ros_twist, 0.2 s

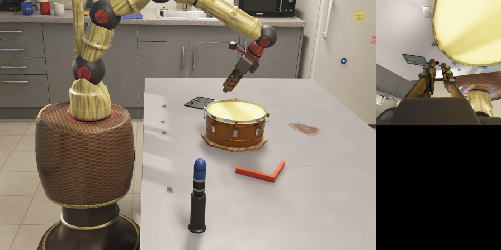R 583 9 174, -37 43 -82, -50 -84 -21, 15. Base. Camera 264 -1623 694, 9 92 -39, 100 -8 3

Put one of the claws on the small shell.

twist: {linear: {x: 0.101, y: -0.165, z: 0.009}, angular: {x: -0.12, y: 0.45, z: -0.76}}
gripper: {position: 0.000}
cmd_vel: {linear: {x: 0.000, y: 0.000}, angular: {z: 0.00}}
